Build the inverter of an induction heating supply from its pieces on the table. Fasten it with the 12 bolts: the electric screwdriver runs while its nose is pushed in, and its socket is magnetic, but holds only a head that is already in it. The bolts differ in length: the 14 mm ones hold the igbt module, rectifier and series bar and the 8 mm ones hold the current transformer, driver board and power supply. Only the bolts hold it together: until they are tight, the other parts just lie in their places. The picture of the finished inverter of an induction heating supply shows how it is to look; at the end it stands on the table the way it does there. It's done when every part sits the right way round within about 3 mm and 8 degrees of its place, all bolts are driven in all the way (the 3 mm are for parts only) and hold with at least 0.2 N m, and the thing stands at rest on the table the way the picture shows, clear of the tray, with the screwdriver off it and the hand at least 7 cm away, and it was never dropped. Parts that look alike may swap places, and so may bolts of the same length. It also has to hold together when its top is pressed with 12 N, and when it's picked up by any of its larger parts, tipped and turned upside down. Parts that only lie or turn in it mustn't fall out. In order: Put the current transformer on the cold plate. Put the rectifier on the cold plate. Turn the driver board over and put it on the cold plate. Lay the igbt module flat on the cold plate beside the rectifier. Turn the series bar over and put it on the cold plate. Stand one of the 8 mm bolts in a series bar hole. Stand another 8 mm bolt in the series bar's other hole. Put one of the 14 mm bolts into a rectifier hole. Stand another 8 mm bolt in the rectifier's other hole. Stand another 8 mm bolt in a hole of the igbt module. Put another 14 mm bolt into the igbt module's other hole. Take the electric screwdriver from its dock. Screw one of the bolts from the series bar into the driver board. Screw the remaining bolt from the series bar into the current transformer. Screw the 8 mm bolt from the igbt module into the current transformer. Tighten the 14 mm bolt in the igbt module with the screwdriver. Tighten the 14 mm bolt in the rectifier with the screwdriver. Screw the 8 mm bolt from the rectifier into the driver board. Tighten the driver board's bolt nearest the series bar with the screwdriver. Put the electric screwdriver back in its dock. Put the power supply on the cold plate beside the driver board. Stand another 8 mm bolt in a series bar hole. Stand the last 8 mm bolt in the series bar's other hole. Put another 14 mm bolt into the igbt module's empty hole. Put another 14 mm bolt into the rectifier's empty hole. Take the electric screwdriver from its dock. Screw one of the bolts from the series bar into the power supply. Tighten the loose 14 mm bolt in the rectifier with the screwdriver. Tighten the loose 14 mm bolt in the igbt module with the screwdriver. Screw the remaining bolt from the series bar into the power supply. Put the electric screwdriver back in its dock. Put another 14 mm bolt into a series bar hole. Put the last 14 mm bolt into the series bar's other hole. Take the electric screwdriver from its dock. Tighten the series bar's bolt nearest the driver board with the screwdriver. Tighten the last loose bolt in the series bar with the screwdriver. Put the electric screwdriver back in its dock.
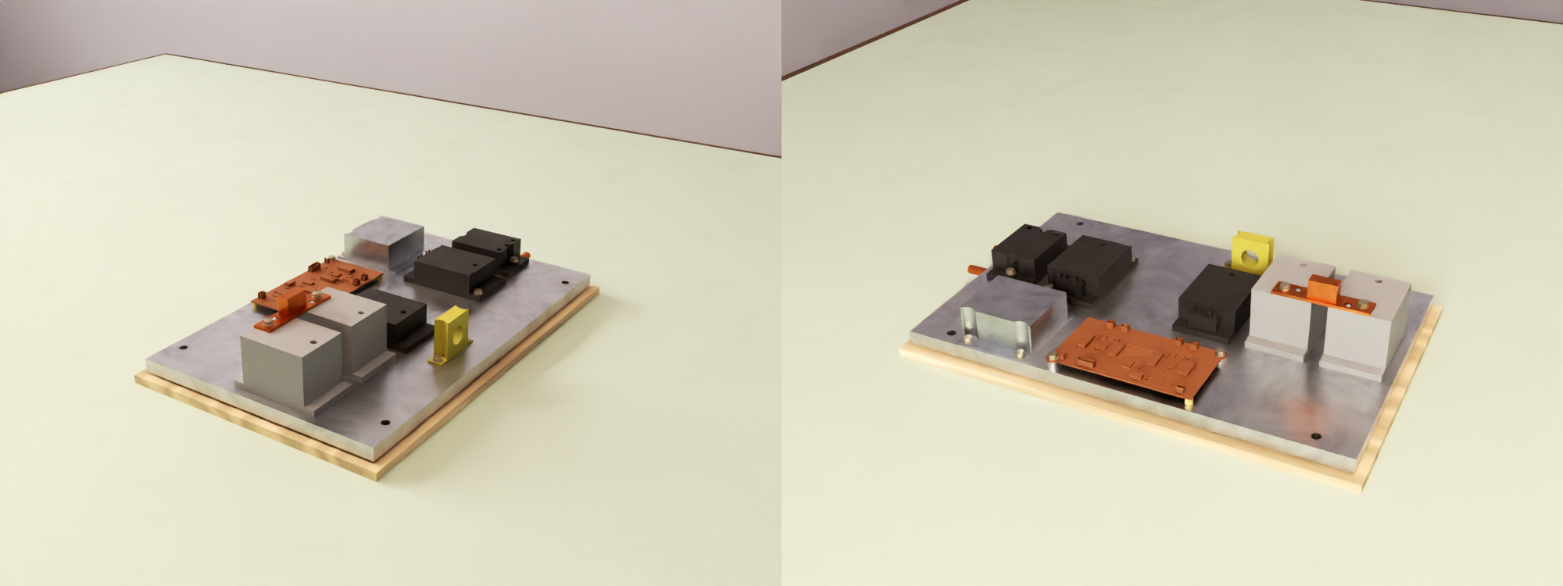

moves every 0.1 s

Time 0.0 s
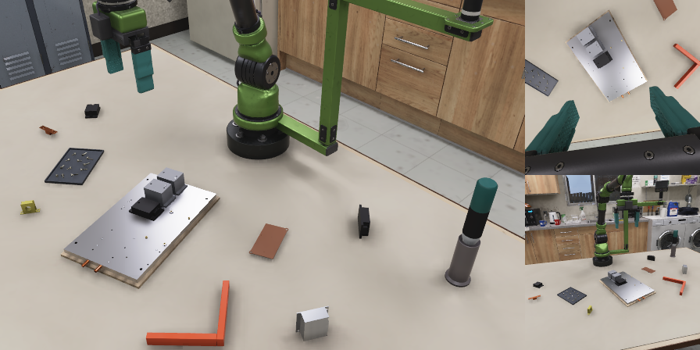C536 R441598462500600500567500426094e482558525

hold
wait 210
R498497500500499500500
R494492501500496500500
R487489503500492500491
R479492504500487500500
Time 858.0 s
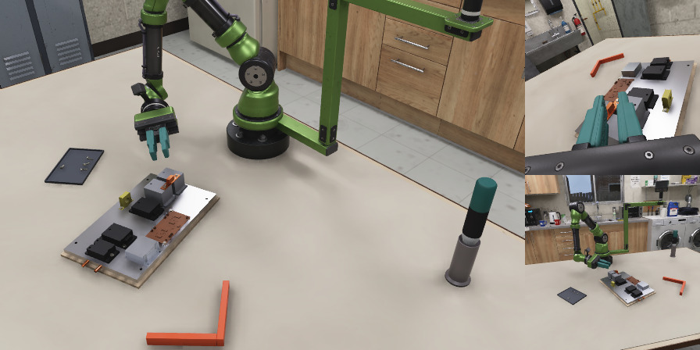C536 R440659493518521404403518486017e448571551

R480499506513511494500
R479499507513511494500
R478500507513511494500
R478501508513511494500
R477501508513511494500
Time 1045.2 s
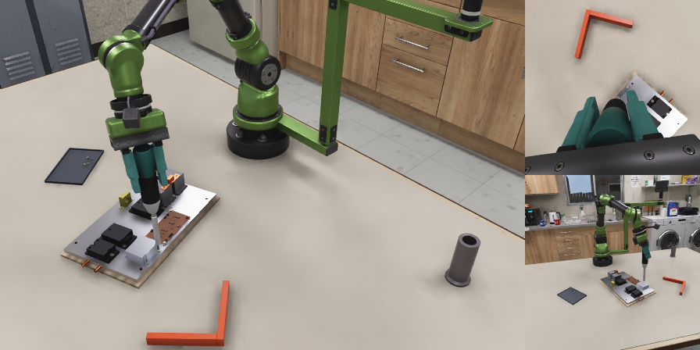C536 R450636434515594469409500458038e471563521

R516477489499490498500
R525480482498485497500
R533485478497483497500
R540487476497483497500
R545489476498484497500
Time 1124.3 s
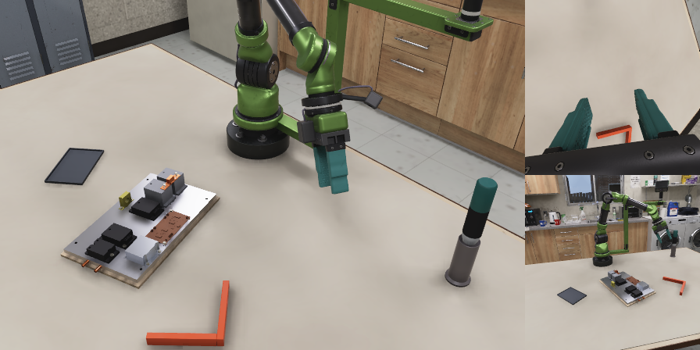C536 R532634429515589458517456412057e490559520

R525497501508514490500
R525497501508514491500
R525498501508514491500
R526498500508514491500
R526498500508514492500
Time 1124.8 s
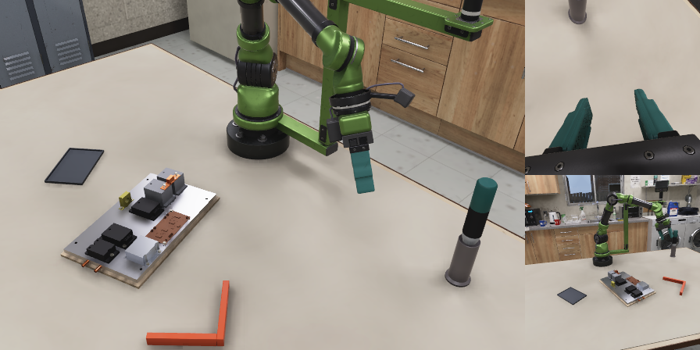C536 R546633429521592467486469406057e494562513

R526498501509514492500
R525498501509514492500
R525499501509514492500
R525499500509514493500
R526498500509514494500
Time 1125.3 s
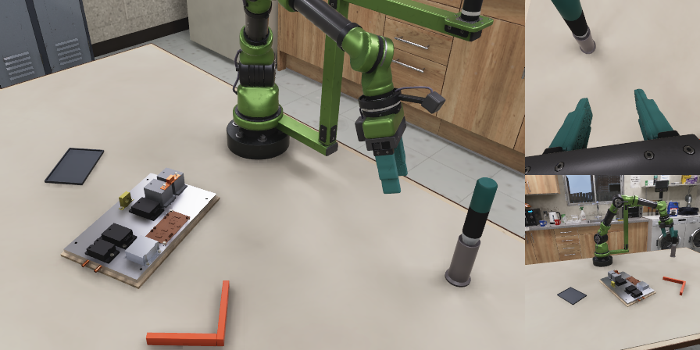C536 R559632430526594477458489410057e499566505

R532498501508512495500
R538498501506509496500
R543498500503505497500e521515484
R543499500e519518482
R533500500
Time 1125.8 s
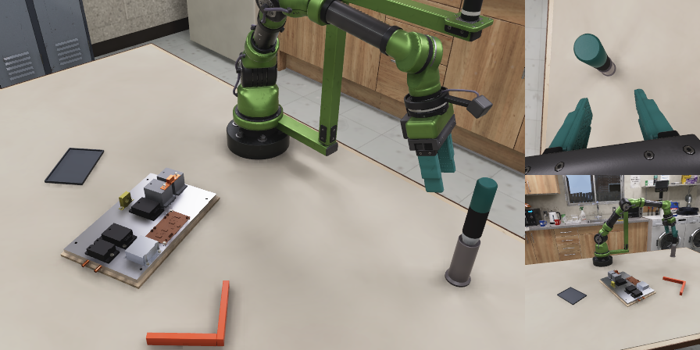C536 R580631430529594482445501416057e509573497

R522501499e510513488
R511501498
R503500499500500500500
hold
hold
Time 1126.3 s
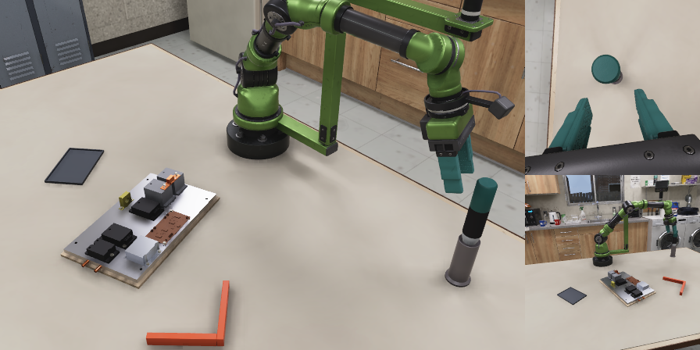C536 R586631430529594482446500416057e512577494

hold
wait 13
R504505497
R511513492e507514489
R516519489e510523482
R519522487e512528481
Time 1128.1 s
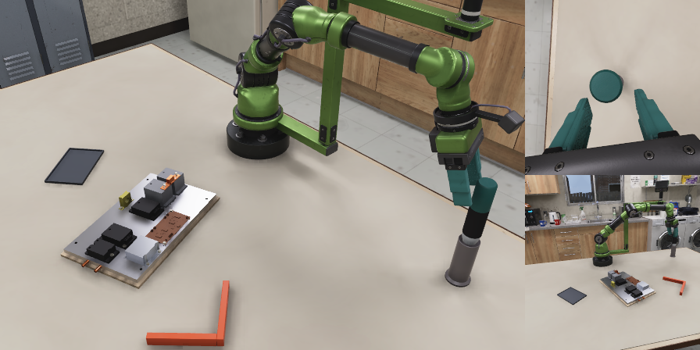C536 R590637426529594482446500416057e515582490

R519522488
R516520490e512525486
R512515492e507524487
R509511493e505521489
R506507495
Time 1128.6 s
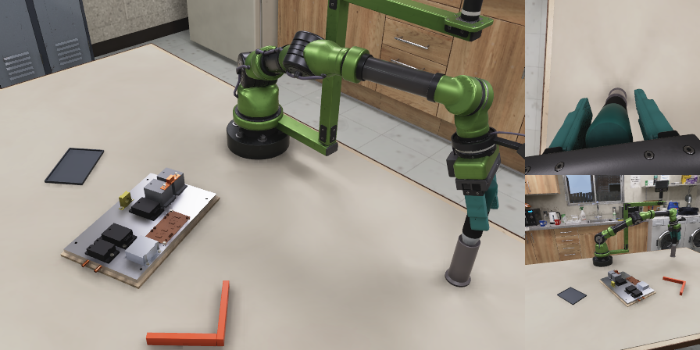C536 R598646422529594482446501416057e521595482

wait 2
R500500500
R500500500500500500460
R500500500500500500460
R501500500500500500460
hold
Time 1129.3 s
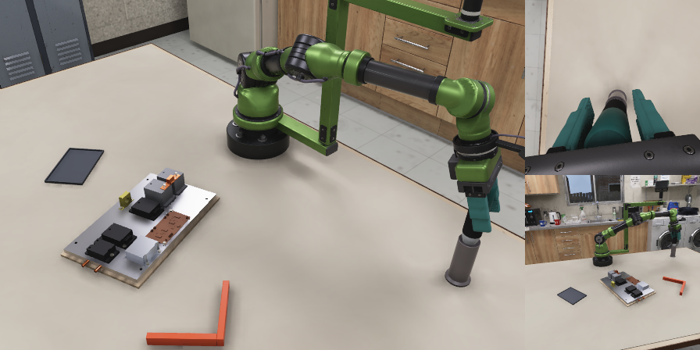C536 R598646421529594482446500416045e522597482

R500501500500500500460
R500500500500500500462
hold
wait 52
R498493501500500499500e493498499
R496482502499500497500
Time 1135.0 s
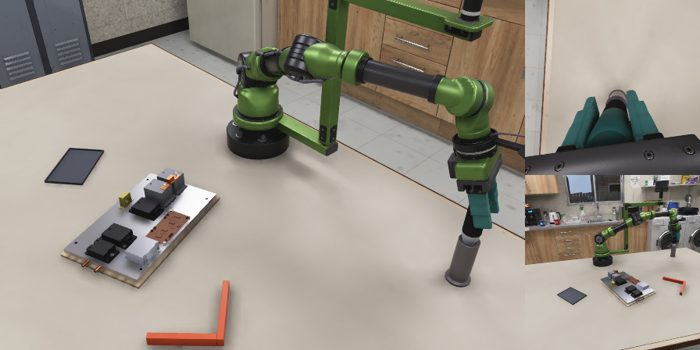C536 R598645422530593481446501416038e521597482

R493467502498500495500
R492455503498500493500
R490451503498500492500
R490453503498500492500
R487466504499502495500
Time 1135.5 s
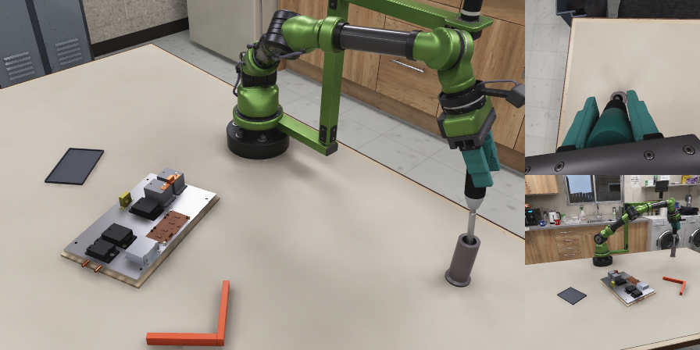C536 R593622423542588478445505416038e511586485

R483483506500505498500e479487506
R474495509501508500500
R462499512501511501500
R454499516501513502500
R450499519502514502500
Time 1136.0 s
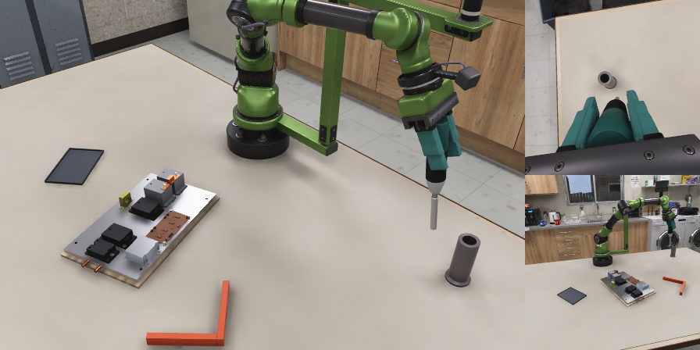C536 R574620430537588471431505428038e494576493

R449500520502513502500e471470540
R449500519502512501500e480470546
R450499519502511501500e489471551
R450499519502510502500e499474554
R449499518502510502500e511476557
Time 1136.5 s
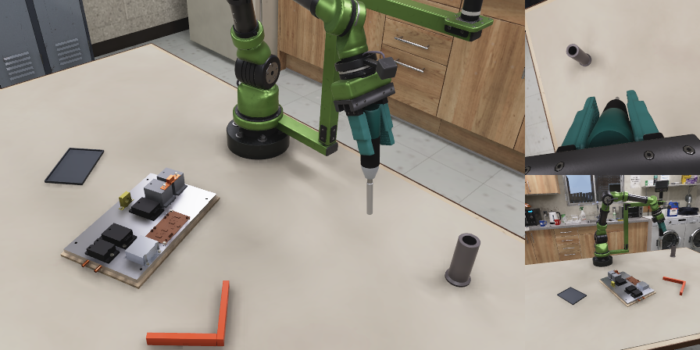C536 R547620440528590467417505444038e485560518

R448499517501510501500e522480558
R448499518501509501500
R448500518502509502500e555493548
R449500517502509502500
R451496517500509501500
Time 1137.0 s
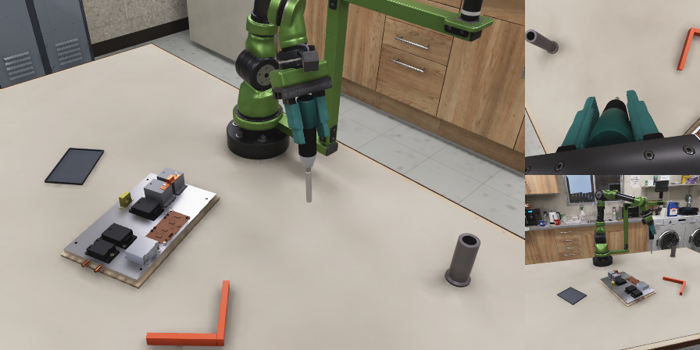C536 R519621449520592465408505460038e506554545

R450497517500509501500
R451498518501509501500
R450499518501509501500
R449500518501509501500
R449500518501509501500
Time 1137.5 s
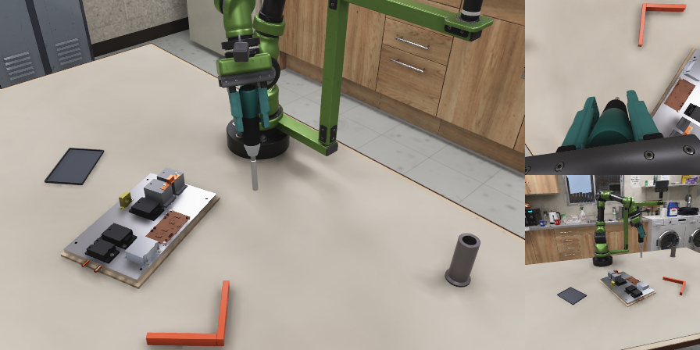C536 R493621459512592463403504477038e515556551

R449499518502510501500
R448500518502510501500
R448501518501511501500
R449501518501512501500
R449501519502513501500
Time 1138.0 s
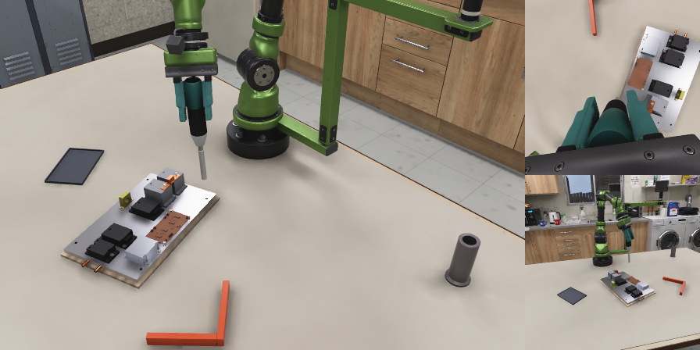C536 R465622469503593464400503498038e512555549

R451501518502513502500
R455501515501513502500
R464502512501511501500
R475503509501508501500
R486502505501505501500
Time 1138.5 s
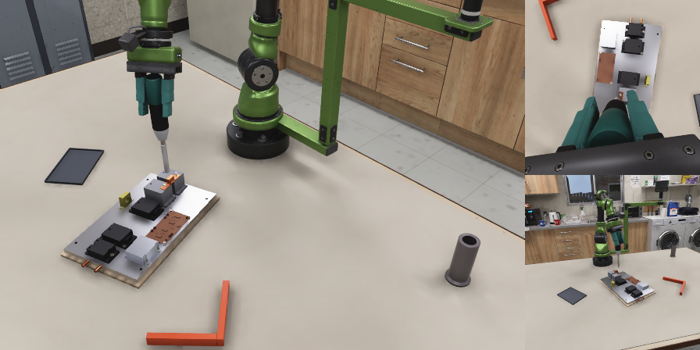C536 R446624475495594466401501516038e506554546

hold
hold
hold
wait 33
R500500499
R499505497
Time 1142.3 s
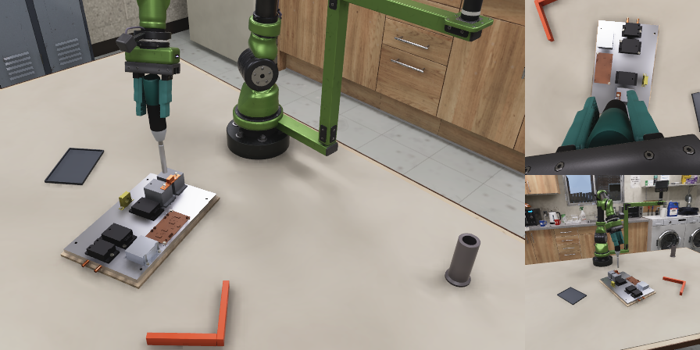C536 R445624475494594466402500518038e505554546

R498510496
R499512497
R500510499
R500508500
R499506500
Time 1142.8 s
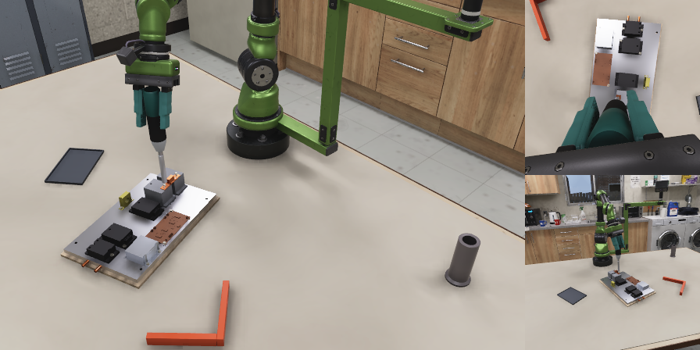C536 R445630474494594466402500518038e502554545

hold
R500500500
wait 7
R500500500
R500501500
R500501500
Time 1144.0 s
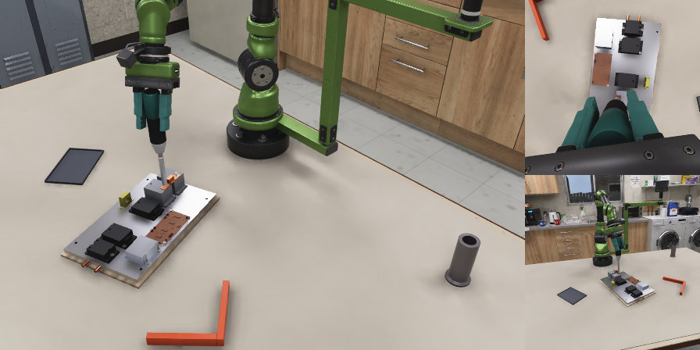C536 R445631474494594466402500518038e502554545

R500501501
R500501500
R499501500
hold
R499500500
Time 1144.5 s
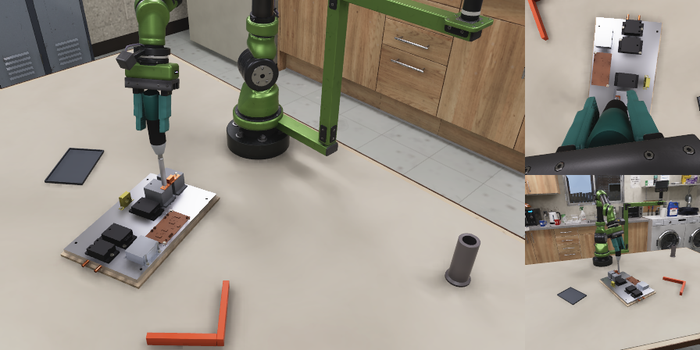C536 R444632474494594466402500518038e501554545

R499501500
R499502500
R500502500
R500502500
R500503500
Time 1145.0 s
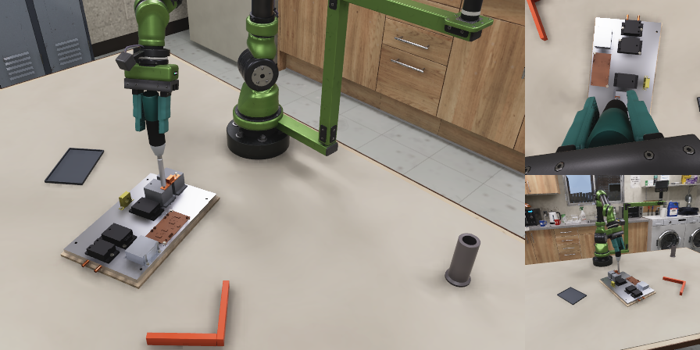C536 R444632474494594466402500518038e501554545

R500504500
hold
hold
R500503500
hold
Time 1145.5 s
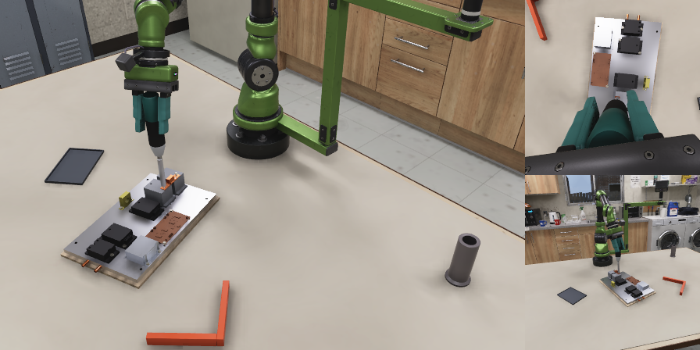C536 R444633474494594466402500518038e500554544

hold
hold
R501503500
hold
hold
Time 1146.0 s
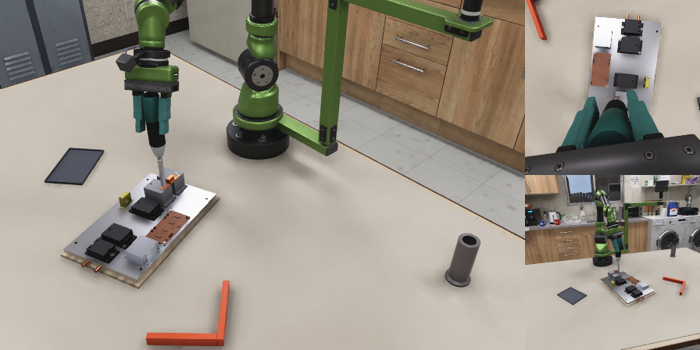C536 R444633474494594466402500518038e500554544

R500503500
hold
hold
hold
R501503501
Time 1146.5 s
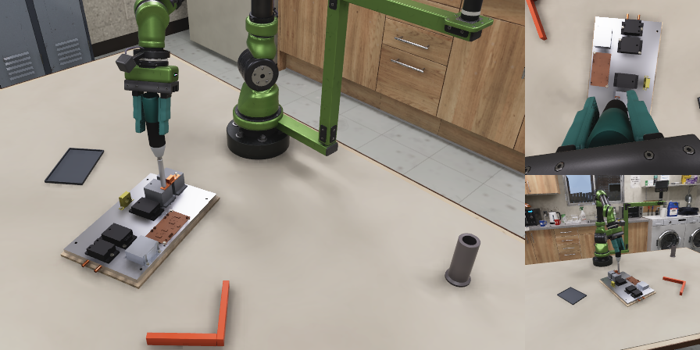C536 R444633474494594466402500518038e500554544

hold
R500503500
R500503500
hold
hold
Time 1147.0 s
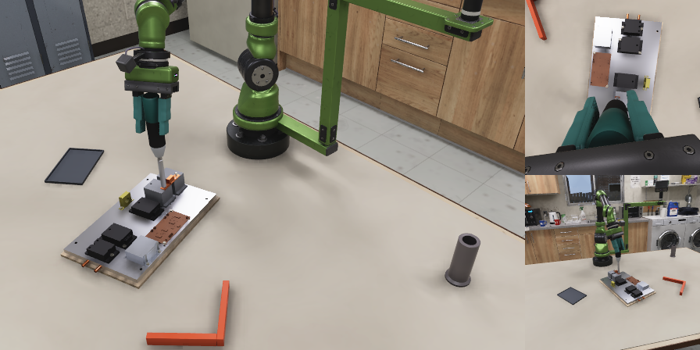C536 R444633474494594466402500518038e500554544

hold
R500503500
hold
hold
R501503500
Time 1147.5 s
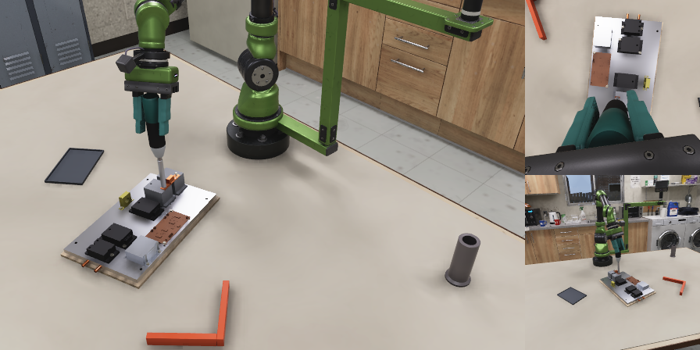C536 R444633474494594466402500518038e500554544

hold
hold
R500503500
hold
hold
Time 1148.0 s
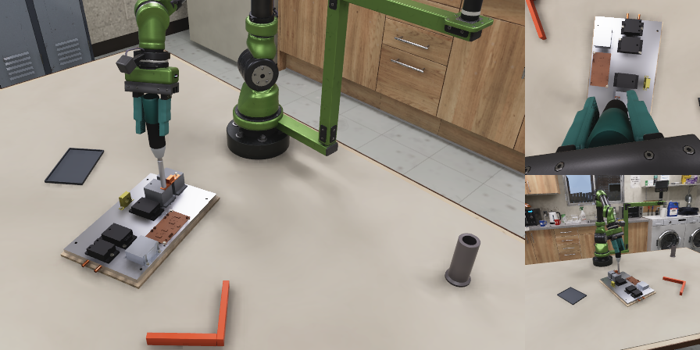C536 R444634474494594466402500518038e500554544

hold
hold
R500503500
hold
R500503500
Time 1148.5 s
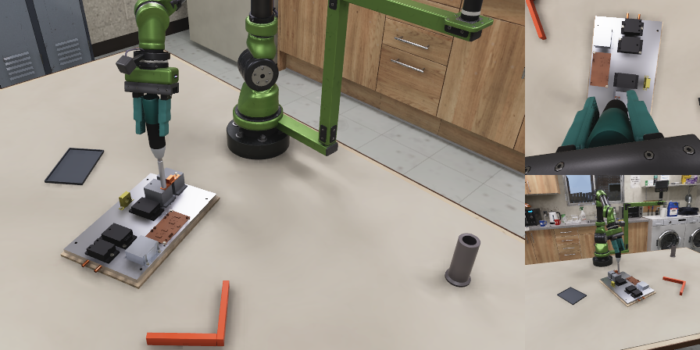C536 R444634474494594466402500518038e500554544

hold
hold
R501503500
R500503500
hold
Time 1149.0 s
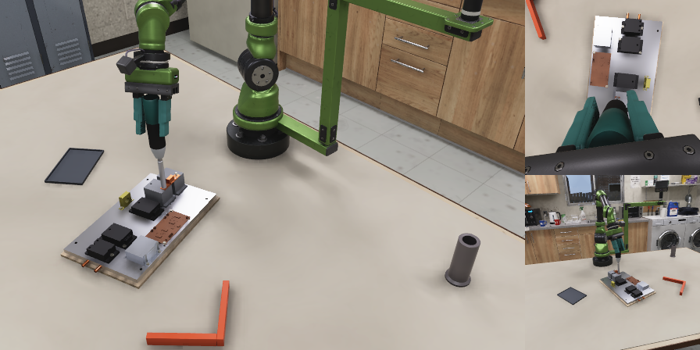C536 R444634474494594466402500518038e500554544

hold
hold
R501504500
hold
hold
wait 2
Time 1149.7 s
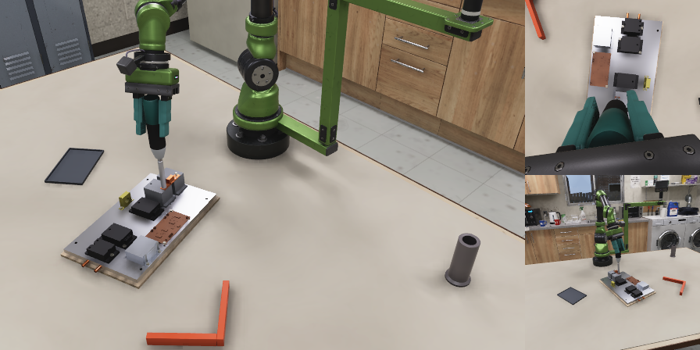C536 R444634474494594466402500518038e500554544

R500502501
R500500501
R500499500
R501499500
hold
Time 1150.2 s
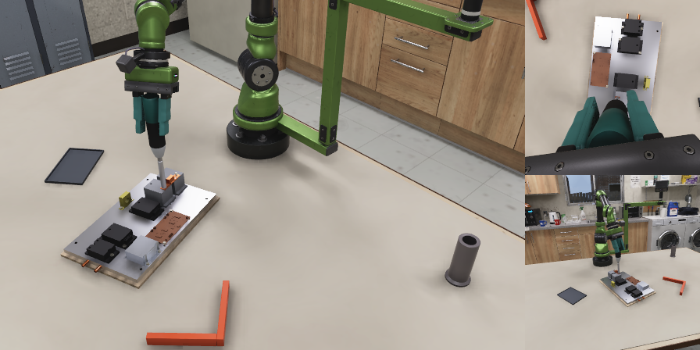C536 R444633474494594466402500518038e500554544

hold
hold
hold
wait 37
R500498500
R500495500
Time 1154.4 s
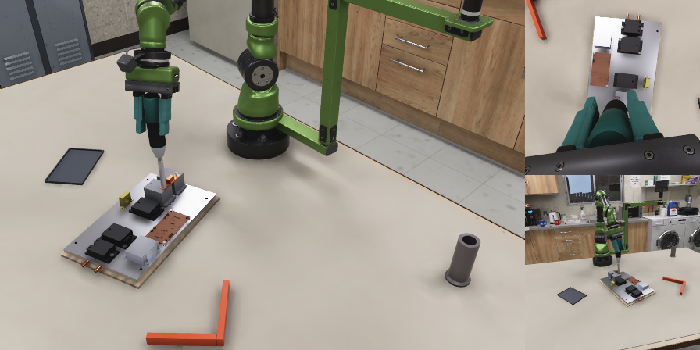C536 R444633474494594466402500518038e501554545

R500490500
R500487500
R500487502
R503485507
R507485515
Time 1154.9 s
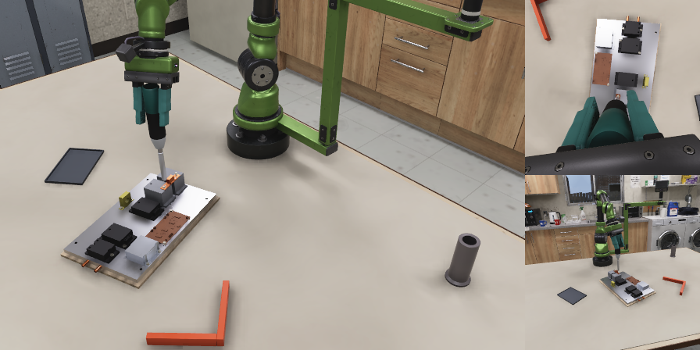C536 R445627475494594466402500518038e504554546

R512488524500501500500
R513492526500502500500
R511495521
R507498514
hold
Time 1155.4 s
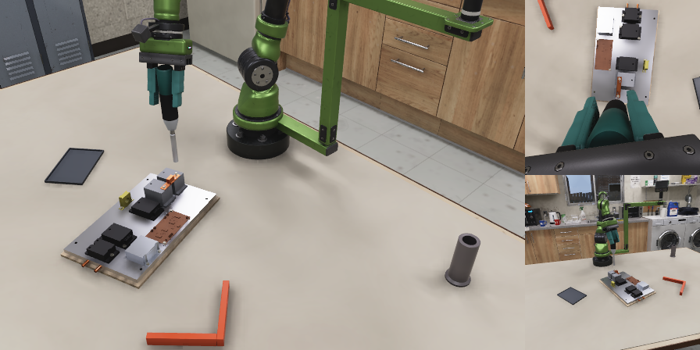C536 R450624486493594466402500520038e517556550

hold
R500499500
hold
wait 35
R499502499
R497507496
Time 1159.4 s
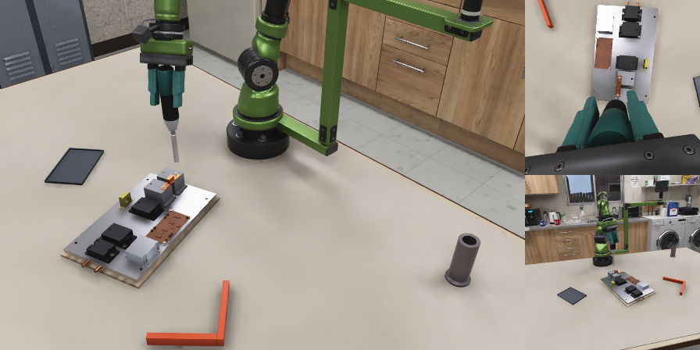C536 R450625486493594466402500520038e517556550

R497511495
R499511497
R500510499
R500508500
R500505500
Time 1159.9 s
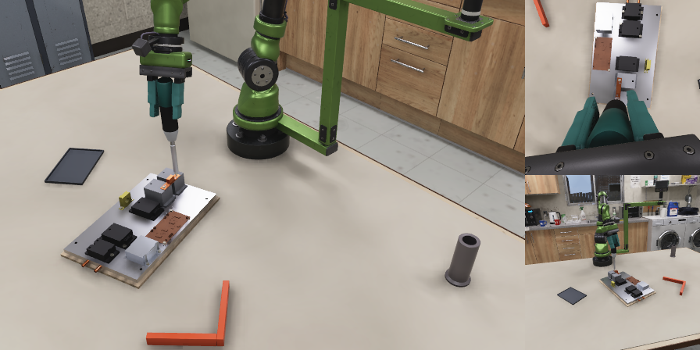C536 R449630485493594466402500520038e514556549

hold
hold
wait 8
R500500501
R500501501
R500502500
